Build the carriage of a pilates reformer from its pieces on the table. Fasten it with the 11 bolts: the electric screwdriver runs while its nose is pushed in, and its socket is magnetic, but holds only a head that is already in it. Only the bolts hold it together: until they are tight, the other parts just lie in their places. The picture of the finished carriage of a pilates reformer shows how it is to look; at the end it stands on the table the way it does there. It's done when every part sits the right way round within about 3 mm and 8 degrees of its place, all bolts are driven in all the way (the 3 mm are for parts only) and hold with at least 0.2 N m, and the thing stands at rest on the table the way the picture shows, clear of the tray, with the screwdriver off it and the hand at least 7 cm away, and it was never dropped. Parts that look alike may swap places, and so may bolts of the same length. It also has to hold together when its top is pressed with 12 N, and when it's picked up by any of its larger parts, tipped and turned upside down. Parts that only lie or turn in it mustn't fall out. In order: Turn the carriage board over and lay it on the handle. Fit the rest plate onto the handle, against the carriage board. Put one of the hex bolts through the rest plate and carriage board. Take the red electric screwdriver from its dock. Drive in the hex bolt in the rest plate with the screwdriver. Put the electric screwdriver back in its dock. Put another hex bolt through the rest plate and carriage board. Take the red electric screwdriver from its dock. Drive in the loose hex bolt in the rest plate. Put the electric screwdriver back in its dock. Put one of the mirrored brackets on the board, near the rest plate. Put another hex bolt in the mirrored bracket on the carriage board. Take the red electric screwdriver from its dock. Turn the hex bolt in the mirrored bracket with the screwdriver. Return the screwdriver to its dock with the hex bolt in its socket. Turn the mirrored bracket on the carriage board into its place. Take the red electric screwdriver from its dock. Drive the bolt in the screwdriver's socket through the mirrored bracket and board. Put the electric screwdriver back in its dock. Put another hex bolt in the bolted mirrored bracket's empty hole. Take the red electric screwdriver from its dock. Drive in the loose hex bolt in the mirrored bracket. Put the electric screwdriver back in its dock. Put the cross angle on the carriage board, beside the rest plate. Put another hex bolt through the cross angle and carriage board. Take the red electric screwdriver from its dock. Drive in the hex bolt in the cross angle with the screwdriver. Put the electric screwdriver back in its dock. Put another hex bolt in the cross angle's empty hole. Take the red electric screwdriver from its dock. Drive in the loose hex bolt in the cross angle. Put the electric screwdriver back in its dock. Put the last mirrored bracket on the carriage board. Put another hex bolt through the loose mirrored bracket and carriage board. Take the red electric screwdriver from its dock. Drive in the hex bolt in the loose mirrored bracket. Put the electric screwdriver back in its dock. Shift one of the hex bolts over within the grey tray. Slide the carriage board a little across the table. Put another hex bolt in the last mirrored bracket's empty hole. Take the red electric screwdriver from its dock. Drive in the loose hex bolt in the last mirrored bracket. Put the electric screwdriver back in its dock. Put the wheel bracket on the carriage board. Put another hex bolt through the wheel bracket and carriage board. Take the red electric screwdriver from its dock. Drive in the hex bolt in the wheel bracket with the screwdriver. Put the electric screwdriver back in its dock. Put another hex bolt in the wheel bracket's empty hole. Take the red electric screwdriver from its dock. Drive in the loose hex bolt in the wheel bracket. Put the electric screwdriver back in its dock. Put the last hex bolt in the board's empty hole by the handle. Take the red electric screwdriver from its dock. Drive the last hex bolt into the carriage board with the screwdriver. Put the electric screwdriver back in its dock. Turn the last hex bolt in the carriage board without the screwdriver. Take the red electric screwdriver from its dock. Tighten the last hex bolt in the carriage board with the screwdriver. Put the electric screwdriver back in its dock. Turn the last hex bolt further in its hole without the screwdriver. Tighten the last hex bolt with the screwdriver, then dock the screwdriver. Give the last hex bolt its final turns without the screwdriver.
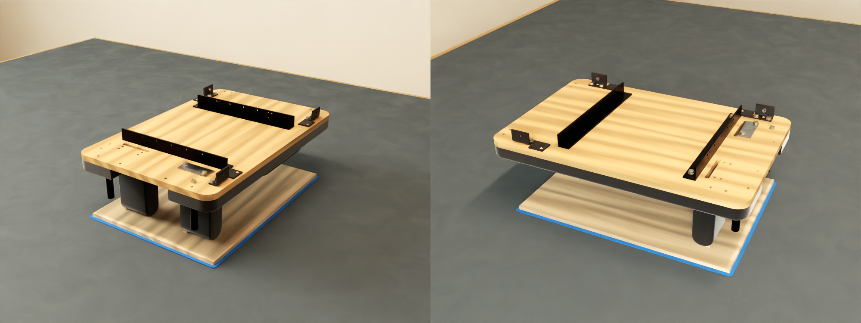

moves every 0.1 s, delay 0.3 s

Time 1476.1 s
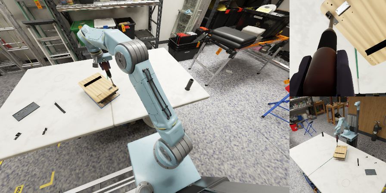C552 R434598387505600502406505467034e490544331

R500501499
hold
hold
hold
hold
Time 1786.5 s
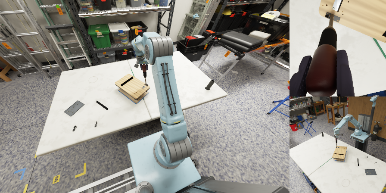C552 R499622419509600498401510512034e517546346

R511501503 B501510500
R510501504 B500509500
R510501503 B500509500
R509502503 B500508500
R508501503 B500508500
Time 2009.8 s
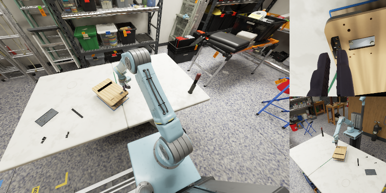C552 R457660399499600499435499424011e494558348

R501490500
R506484500500499499535
R516483501
R529485502499498498500
R541488503499496496500
R548489503499495495500
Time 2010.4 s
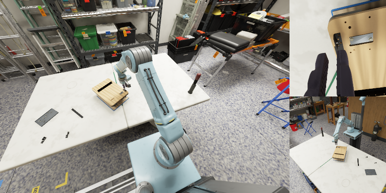C552 R459655399500600499436499423021e496556346

R551490504499495496500
R552490505499496496500
R553491504499496495500
R552491503499495495500
R553489503499495496500
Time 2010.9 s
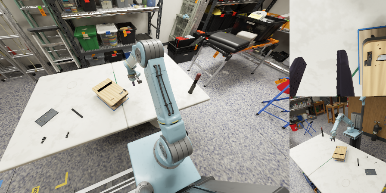C552 R483648401507600498442502419046e507548345

R553488503499495496500
R553489503498495495500
R553490504498496495500
R552490506499496496500
R551489506499495496500
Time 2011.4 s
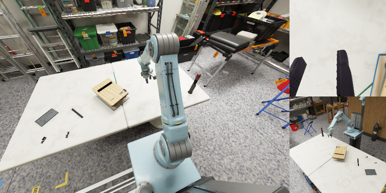C552 R512642402516599497450505413046e520542343

R552491505498495496500
R551491504498496496500
R551488504498496495500
R551488504498495495500
R552490505498495496500
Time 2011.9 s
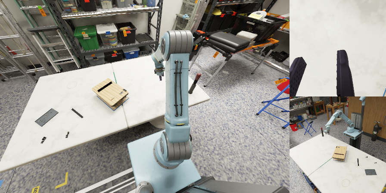C552 R541637405524597495458506409046e531540342

R555491506498496496500
R553490507498496496500
R551488506498495495500
R552487503498495495500
R552488501498496496500
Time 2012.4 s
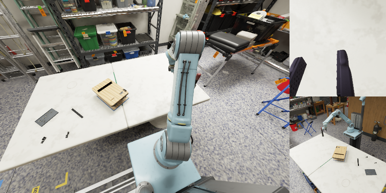C552 R570631407532595494466505406046e542540342

R550489501498496496500
R550490502498496496500
R549490504498496496500
R548491505498496496500
R543493503498496496500
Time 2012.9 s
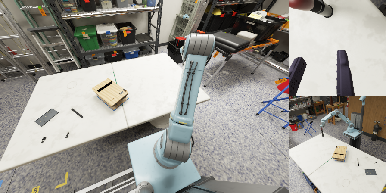C552 R598625409540591493475503403046e552543343

R535498501498497497500
R523506500499498498500
R512511500
R503511501
R500508501
